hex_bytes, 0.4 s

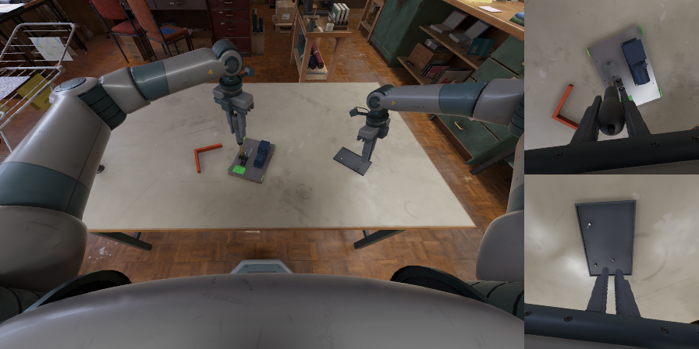R 451 596 476, 19 95 -23, 79 -2 61, 12. L -94 478 513, 0 100 0, 85 0 -53, 34. Base. Head -1 56. Camera 645, 0 84 55, 100 0 0

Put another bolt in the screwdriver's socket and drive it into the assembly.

8017EE9008778CF965ED8800800800800800800CF3800800800800800
